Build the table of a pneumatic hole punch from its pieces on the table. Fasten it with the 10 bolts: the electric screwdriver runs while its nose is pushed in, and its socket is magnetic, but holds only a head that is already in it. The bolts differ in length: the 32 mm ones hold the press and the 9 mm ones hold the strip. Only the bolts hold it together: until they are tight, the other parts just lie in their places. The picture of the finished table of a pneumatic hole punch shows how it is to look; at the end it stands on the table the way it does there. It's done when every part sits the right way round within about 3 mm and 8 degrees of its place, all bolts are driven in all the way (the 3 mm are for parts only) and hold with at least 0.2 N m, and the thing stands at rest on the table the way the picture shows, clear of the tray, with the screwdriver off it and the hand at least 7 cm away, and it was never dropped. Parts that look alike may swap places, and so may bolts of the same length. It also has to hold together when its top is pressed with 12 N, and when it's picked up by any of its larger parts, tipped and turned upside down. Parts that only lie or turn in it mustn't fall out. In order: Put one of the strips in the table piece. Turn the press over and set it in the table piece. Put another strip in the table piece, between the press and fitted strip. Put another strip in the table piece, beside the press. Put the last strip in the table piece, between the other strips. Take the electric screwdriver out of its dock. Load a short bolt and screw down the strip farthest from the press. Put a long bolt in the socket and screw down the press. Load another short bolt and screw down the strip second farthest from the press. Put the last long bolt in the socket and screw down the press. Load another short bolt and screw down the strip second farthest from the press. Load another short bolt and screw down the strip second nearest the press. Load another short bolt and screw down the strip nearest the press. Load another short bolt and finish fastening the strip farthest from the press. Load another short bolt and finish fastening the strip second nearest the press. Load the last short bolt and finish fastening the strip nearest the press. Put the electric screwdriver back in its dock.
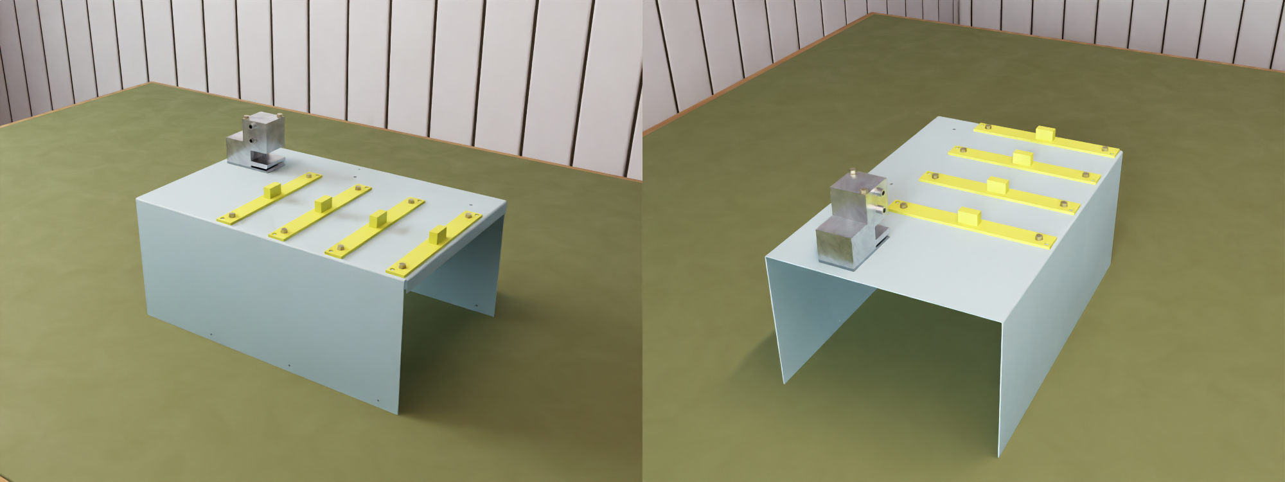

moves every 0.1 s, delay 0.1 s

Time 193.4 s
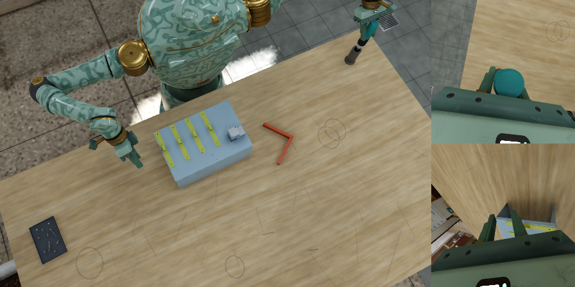C572 R433791332534587464464547581032e355765387 L647795460520589458409501458033e589780528

L500462501e511486491
L501463501
L501469500
L500480498
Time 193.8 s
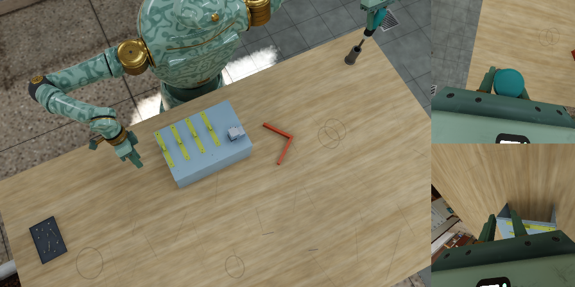C572 R433791332534587465464547581032e355764387 L648780461520589458409501458033e593774524

L500489498
hold
hold
L499498500
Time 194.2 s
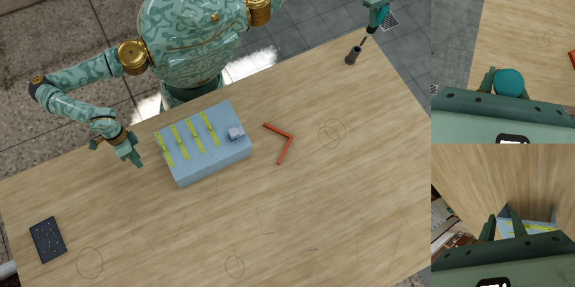C572 R433791332534587465464547581032e355764387 L648776460520589458409501458033e595771523

hold
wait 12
B500499500
B500494500
B500484500
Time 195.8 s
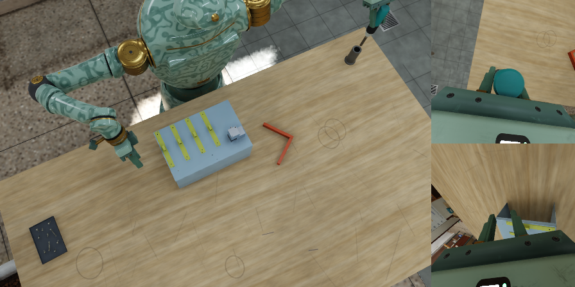C572 R433791332534587465464547581032e355764387 L648776460520589458409501458033e595771523

B500474500
B500465500
B500457500
B499450500
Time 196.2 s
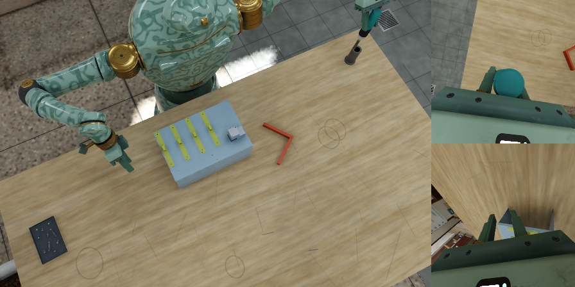C572 R424791328534587465464547581032e346764382 L638776455520589458409501458033e585771518

B499444499
B500441499
B500441500
B500442500
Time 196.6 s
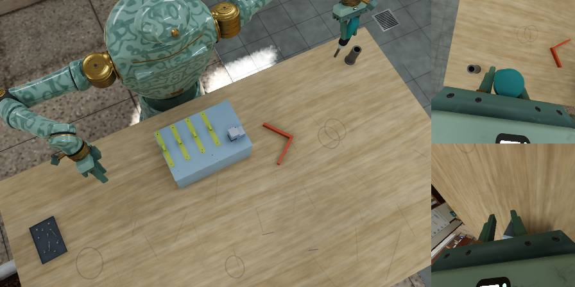C572 R399791316534587465464547581032e319764370 L614776443520588458409501458033e558771505

B500445500
B499450500
B499457500
B500466500
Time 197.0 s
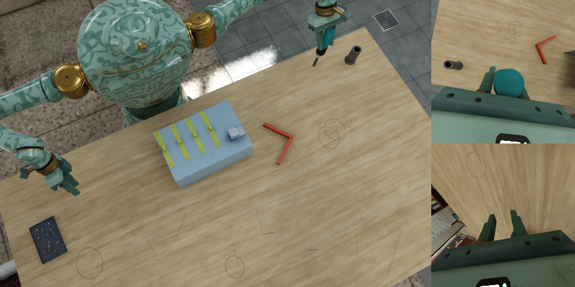C572 R378791307534587465464547581032e299764361 L593776434520589458409501458033e539771496

B500474500
B500485500
hold
hold
